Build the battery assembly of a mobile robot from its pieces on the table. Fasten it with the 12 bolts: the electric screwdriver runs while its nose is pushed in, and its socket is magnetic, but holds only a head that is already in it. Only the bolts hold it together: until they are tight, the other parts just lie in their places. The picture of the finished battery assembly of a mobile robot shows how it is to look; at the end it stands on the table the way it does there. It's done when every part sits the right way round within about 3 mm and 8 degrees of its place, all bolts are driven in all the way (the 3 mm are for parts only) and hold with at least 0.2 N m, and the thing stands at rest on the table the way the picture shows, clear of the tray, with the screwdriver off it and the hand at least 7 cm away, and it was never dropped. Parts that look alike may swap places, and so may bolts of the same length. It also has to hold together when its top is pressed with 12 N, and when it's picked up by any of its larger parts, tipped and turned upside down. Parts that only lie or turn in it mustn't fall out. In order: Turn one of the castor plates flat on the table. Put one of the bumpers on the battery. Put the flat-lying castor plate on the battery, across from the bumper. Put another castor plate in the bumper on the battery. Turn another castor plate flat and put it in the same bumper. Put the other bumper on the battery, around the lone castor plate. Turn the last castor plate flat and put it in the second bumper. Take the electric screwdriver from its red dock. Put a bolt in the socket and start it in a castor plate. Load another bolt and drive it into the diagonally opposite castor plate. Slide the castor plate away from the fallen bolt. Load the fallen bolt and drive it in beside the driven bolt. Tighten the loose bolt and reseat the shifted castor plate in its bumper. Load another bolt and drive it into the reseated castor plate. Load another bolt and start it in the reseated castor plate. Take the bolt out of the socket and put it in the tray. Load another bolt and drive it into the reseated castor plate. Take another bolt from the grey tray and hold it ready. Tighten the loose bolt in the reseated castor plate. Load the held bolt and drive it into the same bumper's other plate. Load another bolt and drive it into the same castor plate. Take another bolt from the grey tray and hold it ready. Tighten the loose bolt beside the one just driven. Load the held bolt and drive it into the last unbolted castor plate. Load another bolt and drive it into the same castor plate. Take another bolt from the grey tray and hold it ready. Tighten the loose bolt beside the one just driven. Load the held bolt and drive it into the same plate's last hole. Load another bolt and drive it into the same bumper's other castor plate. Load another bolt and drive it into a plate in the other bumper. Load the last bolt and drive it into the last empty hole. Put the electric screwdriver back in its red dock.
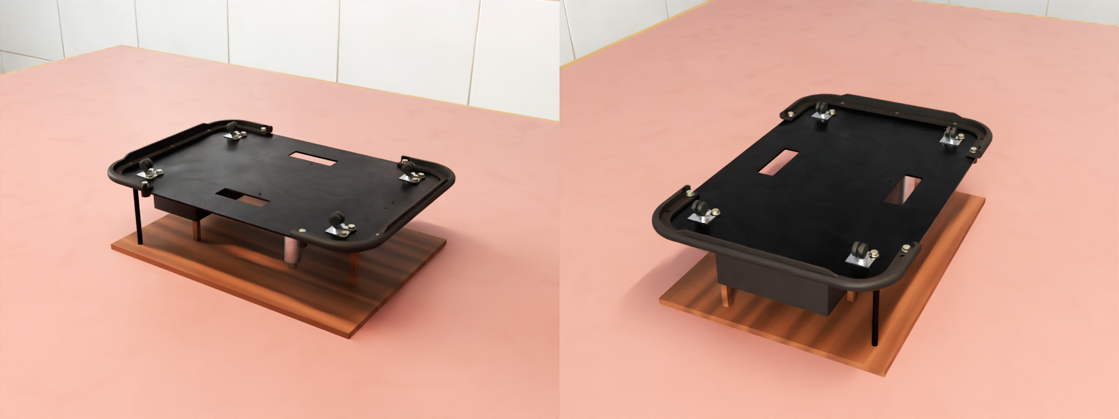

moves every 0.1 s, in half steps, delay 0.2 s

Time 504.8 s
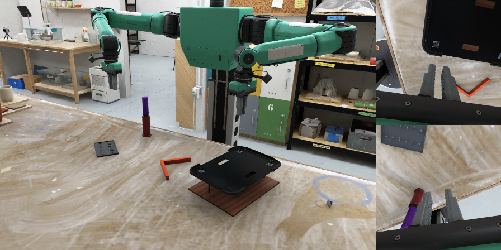C522 R409601609500600500430500571022e378523694 L551601526500600500429500430011e641531543

hold
hold
hold
hold
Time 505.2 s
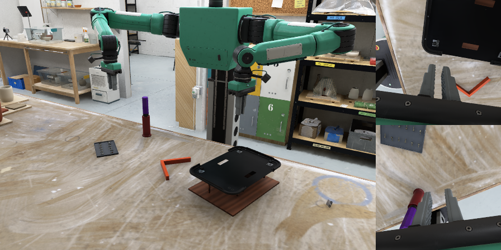C522 R408601609500600500430500571022e378523694 L550601526500600500429500430011e641531543

hold
hold
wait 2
R502506501 L500506503
R500522503e501524496 L500522503e497524498
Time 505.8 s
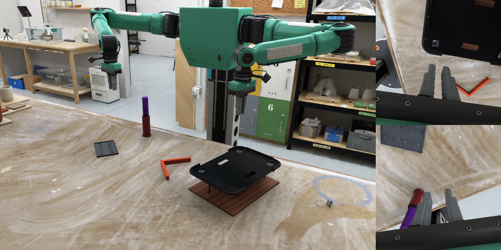C522 R408601609500600500430500571022e378523694 L551601526500600500429500430011e641531543

R500538503e500542497 L502538501e497542498
R502546501e500552497 L502546501e498552499
R502548501e500552497 L500546500e497552498
R500544503e500546497 L502542501e497546498
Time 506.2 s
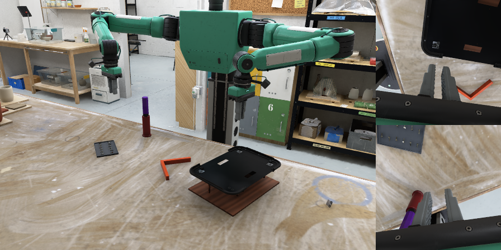C522 R408607609500600500430500571022e378528694 L551607526500600500429500430011e641536543

R500530503 L502530501
R502512501e501516496 L500514503e497516498
hold
hold
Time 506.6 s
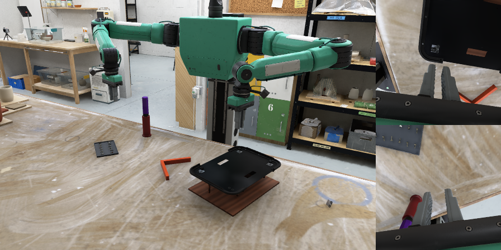C522 R408615609500600500430500571022e378537694 L551615526500600500429500430011e641545543

hold
hold
hold
hold
hold
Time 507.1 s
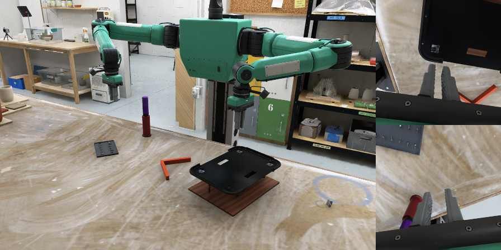C522 R408615609500600500430500571022e378538694 L550615526500600500429500430011e641546543

hold
hold
hold
L502498501
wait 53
L506500499500498500500
L512502494502496501519
L521506488500492503500
L530510483502490504500
L543514472504484505500
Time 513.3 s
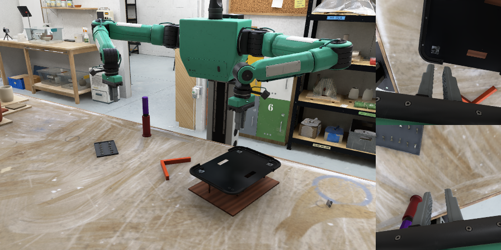C522 R408616609500600500430500571022e378538694 L552616525500600500430500429026e642546544

L555520463504480505500
L569528457505474506500
L579532454506472509500
L582534453504470508500
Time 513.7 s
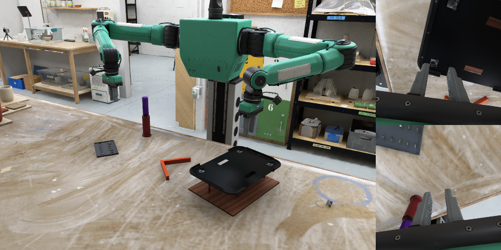C522 R408615609500600500430500571022e378538694 L560619519496600502438499421030e649548549

L578532451504470508500
L575530449504470508500
L574530450503472510500
L575530449503472510500
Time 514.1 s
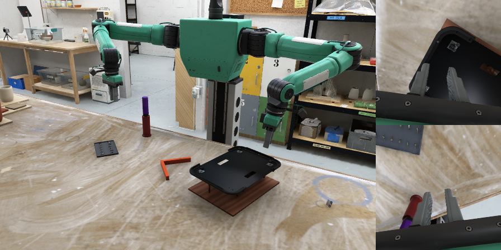C522 R409615609500600500430500571022e378538694 L578627508489599505457500410030e658549557

L578530448503470510500
L579528447500470510500
L581526448500470510500
L579526447500470510500
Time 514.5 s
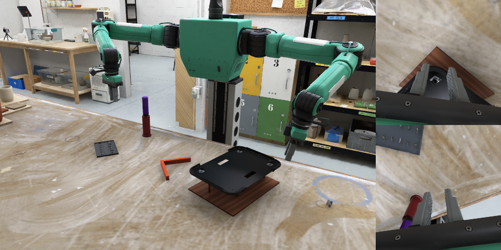C522 R409615609500600500430500571022e378538694 L594634497481598505478500402030e662550562

L578526445498470509500
L572528446498472509500
L569532447498472509500e484508481
L562532449498474509500
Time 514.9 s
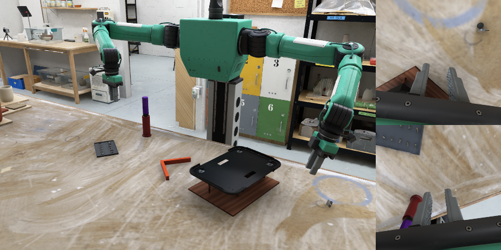C522 R409615609500600500430500571022e378538694 L612640485473596500501500400030e663552563

L551528455498480506500
L540526470499484504500
L527520477498488503500
L517514487497492500500
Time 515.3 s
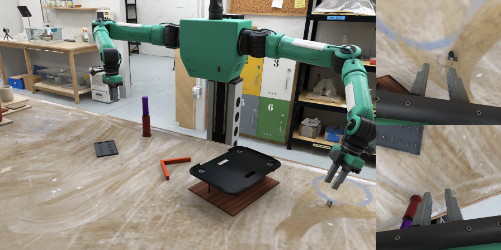C522 R409615609500600500430500571022e378538694 L626648474467594494519500402030e659554559

L505508496
L499502502
L498500503500500500500
hold
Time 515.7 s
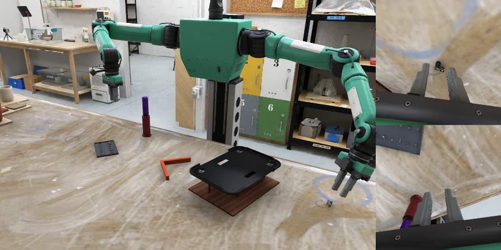C522 R409615609500600500430500571022e378538694 L630651470466594491525500403030e657556557

hold
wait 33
L499498502
L496502499
L491512498500502500490
